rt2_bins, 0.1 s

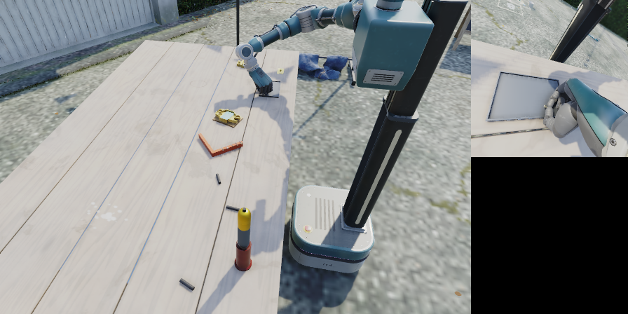R 428 -270 760, 2 -17 -99, -90 43 -9, 0, tips 17 38 106, 19 51 108, 7 44 70, -10 40 63, -21 39 57. Base. Camera 310 1013 1538, 14 -71 -69, -98 -19 -1

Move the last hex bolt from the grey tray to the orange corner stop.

0 129 128 131 128 128 128 255 128 128 128 128 128 128 128 128 128 128 128 128 128 128 128 128 128 128
